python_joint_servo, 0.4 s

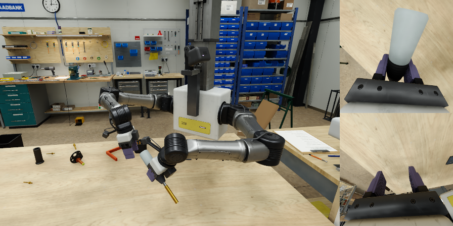R joints 106 28 -100 94 114 -81 -57, 525 -77 258, -10 17 -98, -87 -50 0, 56. L joints 92 35 -85 86 -62 73 -52, 573 92 244, -10 -57 -82, -98 18 0, 37. Torso joints 243. Base. Camera 1063 489 689, -79 -53 -32, -56 83 -1
right.servo_j([1.859, 0.496, -1.739, 1.633, 1.992, -1.421, -0.998])
right.gripper.move(0.056)
left.servo_j([1.600, 0.612, -1.490, 1.507, -1.083, 1.268, -0.899])
left.gripper.move(0.037)
torso.move(0.243)
base.move(0.000, 0.000, 0.000)

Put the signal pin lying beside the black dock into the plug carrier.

right.servo_j([1.858, 0.495, -1.740, 1.631, 1.991, -1.420, -1.000])
left.servo_j([1.631, 0.608, -1.477, 1.496, -1.063, 1.297, -0.888])
left.gripper.move(0.000)
torso.move(0.222)
